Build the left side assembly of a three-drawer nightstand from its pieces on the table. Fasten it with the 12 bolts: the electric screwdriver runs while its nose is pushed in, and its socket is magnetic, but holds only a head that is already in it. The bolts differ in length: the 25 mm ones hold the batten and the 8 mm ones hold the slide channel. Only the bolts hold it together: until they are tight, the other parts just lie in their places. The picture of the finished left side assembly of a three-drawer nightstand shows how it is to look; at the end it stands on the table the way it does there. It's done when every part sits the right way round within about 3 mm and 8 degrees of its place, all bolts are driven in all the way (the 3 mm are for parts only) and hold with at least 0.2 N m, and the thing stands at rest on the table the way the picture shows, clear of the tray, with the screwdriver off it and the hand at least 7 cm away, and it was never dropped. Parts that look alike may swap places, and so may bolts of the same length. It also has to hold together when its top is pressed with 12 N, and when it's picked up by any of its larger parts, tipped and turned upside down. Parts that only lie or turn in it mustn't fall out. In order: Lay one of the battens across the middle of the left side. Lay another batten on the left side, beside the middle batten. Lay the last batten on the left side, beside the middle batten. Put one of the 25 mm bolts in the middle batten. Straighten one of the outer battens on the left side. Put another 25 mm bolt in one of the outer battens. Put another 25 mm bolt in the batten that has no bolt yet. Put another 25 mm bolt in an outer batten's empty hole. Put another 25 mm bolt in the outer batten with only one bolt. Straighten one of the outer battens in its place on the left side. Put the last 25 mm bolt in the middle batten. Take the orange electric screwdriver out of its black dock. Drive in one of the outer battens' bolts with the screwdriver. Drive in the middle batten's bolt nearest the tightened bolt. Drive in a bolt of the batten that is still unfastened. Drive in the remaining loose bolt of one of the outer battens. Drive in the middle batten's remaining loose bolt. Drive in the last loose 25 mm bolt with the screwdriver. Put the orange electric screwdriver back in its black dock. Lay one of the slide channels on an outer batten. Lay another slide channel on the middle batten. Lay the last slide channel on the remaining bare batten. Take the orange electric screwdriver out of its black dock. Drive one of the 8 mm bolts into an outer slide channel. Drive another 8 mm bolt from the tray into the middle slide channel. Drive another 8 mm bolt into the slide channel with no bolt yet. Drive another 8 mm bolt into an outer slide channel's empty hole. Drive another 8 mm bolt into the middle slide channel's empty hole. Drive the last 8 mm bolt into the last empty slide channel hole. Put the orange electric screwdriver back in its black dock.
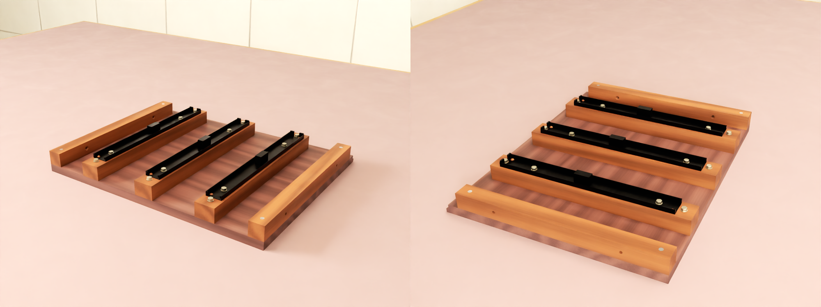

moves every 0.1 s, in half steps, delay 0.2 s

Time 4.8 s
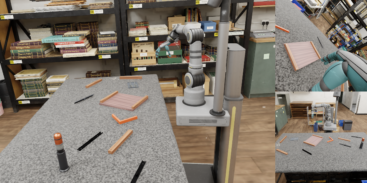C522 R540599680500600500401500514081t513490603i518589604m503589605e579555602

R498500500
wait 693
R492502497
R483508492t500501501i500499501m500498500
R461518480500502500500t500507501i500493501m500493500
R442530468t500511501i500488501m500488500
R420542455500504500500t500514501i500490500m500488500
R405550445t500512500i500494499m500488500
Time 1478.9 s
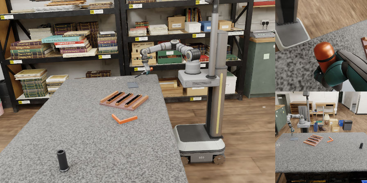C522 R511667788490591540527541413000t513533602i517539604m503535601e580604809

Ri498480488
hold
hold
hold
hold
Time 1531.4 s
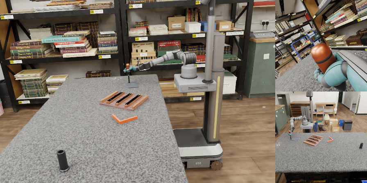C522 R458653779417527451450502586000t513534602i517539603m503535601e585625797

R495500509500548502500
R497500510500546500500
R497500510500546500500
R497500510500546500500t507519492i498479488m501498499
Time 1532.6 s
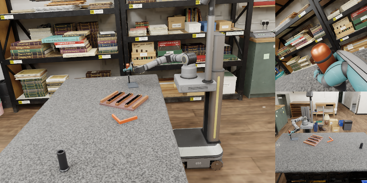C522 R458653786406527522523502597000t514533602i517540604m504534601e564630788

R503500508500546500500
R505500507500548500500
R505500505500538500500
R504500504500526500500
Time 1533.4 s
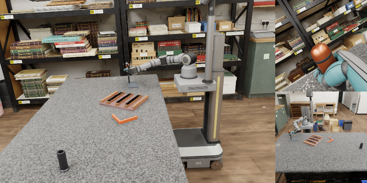C522 R459653789422527556558502581000t514534602i517540604m504534601e550632775

Re490440497
hold
R500498502
R500498502500500500500
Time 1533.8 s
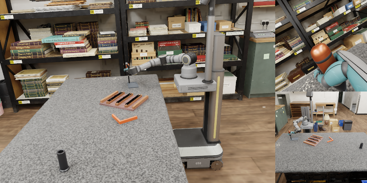C522 R459653788421527556558502581000t514534602i517540604m504534601e549630775

hold
hold
hold
Rt505518493
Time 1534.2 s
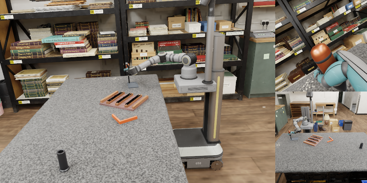C522 R459653789422527556558501581000t514534602i517540604m504534601e548624774

hold
hold
hold
Rt505519492
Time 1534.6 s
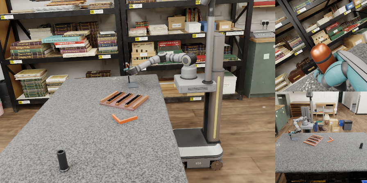C522 R459653789421527556558501581000t514533602i517539604m504534601e548624774

R502498498
hold
hold
R500498500
Rt505518493
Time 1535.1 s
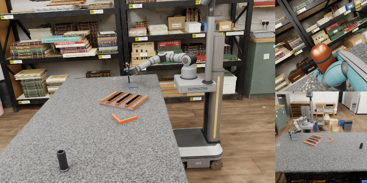C522 R459653788421527556558501581000t513533602i517539604m504534601e548624774

hold
hold
hold
hold
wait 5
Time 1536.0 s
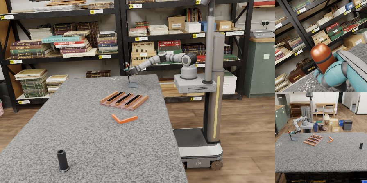C522 R459653788421526556558501581000t513533602i517539604m504534601e548624774

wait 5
Rt504518493
hold
R500496500
R500494500
R506490497
R511486493
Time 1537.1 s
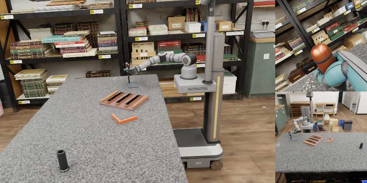C522 R459653788421526556558501581000t513533602i517539604m504534601e548624774

R519484488
R526484483
R532484480i498478486
R534484480
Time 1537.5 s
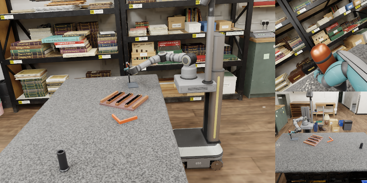C522 R460652788421526556558501581000t513533602i517539604m504534601e549623775

R528488483
R521492488t505519492
R511494493
R505496495
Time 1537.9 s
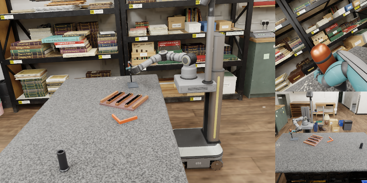C522 R465649784421526556558501581000t512533602i517538604m504534601e551621777

hold
R502498498498500498500
R500498500
hold
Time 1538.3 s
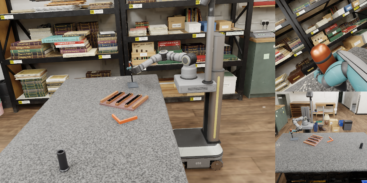C522 R467649783421526556558501581000t512533602i517538604m504534601e551621778

hold
hold
Ri498479487
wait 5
Rt506518493
hold
hold
hold
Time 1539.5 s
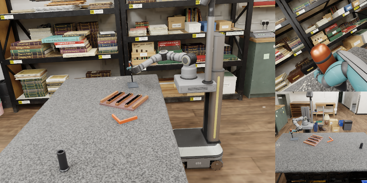C522 R467649783421527556558502581000t513533602i517539604m504534601e551621778

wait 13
Rt505519493
hold
R502496500
R502488500t505519492
R502478500500496500500
R506468501500490500500
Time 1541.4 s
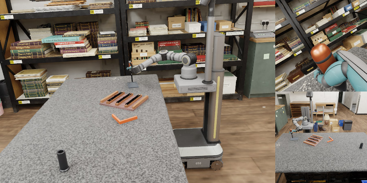C522 R467649783421527556558502581000t513533603i517539604m504534601e551621778

R510464503500482500500
R519468504500472502500t505518493
R524476501500464502500
R529486503500456502500e579480557
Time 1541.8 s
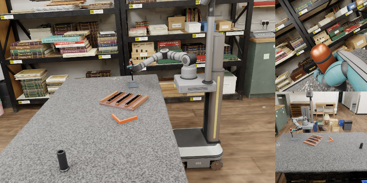C522 R467645783418527551553502585000t513533602i517539604m504534601e553618780

R530494501500452500500
R530498501498450500500
R530498501498450502500
R530498501498450502500
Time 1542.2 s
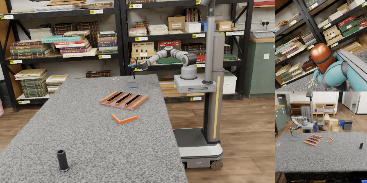C522 R471643783408526531533502595000t513533602i517539604m504534601e564615788

R529500503500450502500
R529500503500448500500
R529502503498448500500
R529500503498448500500
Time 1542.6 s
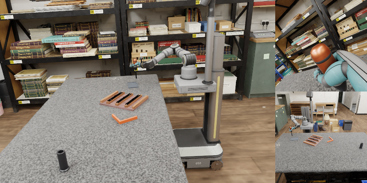C522 R476642783403524505506502600000t513533602i517539604m504534601e580611795

R529502503498450502500
R525504503498452502500
R522512501500456500500
R518524502500462500500
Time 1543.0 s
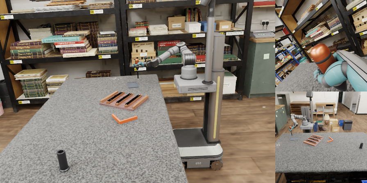C522 R480643782405523479479503598000t513533602i517539604m504534601e595609798

R514530502500472500500
R508532503500482500500
R504526502
R502516502
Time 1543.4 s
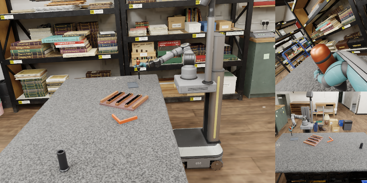C522 R483646782411523461460503592000t513533602i517539604m504534601e605612798

R500508500
hold
hold
hold
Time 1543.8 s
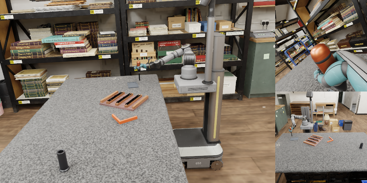C522 R483649782412522458458503591000t513533602i517539604m504534601e607615799

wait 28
R498500498
R492502497
R487504493
R483506490
R481506488
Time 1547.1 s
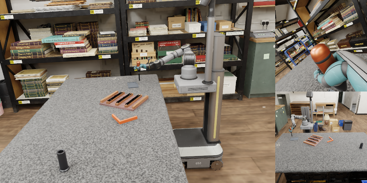C522 R483649782412522458458503591000t513533602i517539604m504534601e606615799

R478506486
R476506487500500500500
R478506486
R478506486
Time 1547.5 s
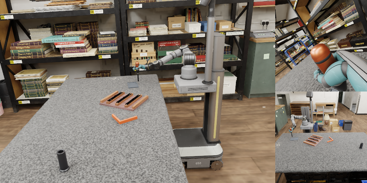C522 R480650780412522458458503591000t513533602i517539604m504534601e603616799

R482504488
R487502491
Rt506519492
hold
